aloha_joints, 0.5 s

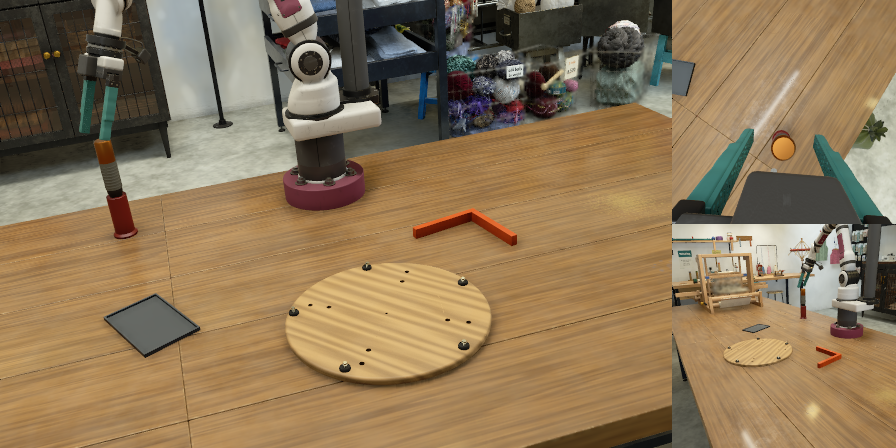R joints 97 12 112 9 46 -63, 5 -424 223, 19 -34 -92, -87 -49 0, 70. Camera 1395 -280 634, -88 19 -45, 25 96 -10
[1.693, 0.211, 1.946, 0.154, 0.807, -1.101, 0.87]

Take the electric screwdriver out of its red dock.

[1.705, 0.330, 2.033, 0.346, 0.596, -1.212, 0.72]
